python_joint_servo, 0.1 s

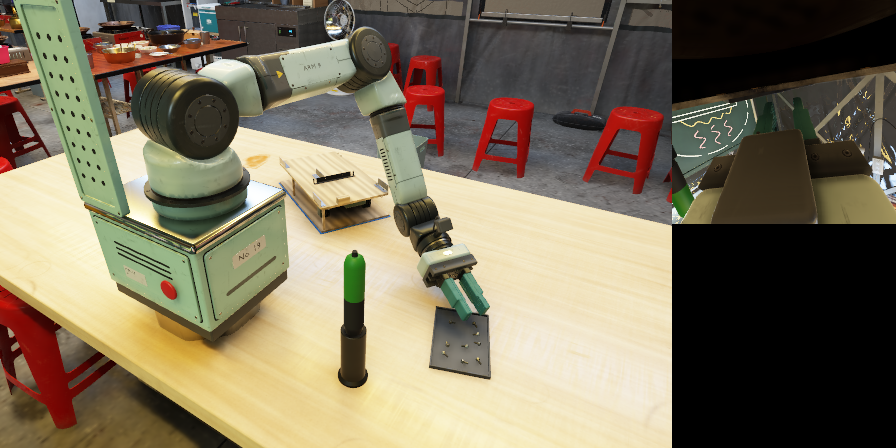R joints 10 82 -29 103 -65 41 -10, 212 -441 37, -54 -76 -35, 82 -58 0, 27. Camera -430 -567 579, 72 46 -51, 54 -84 -1
arm.servo_j([0.182, 1.426, -0.509, 1.799, -1.138, 0.718, -0.169])
arm.gripper.move(0.027)

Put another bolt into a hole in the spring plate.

arm.servo_j([0.184, 1.431, -0.508, 1.794, -1.138, 0.718, -0.168])
arm.gripper.move(0.011)
